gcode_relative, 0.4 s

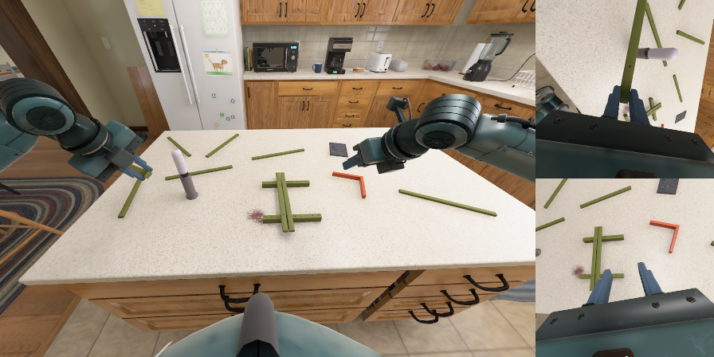R 491 -249 263, 63 11 -77, 18 -98 0, 45. L 481 294 260, 46 -8 -88, 75 -50 43, 17. Base. Head -2 39. Camera 115 -3 524, 78 -3 -63, -4 -100 0

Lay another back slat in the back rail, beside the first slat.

T2 G91 G1 X3.8 Y-15.7 Z-0.6 A13.1 B-3.8 C-21.3 S8.7
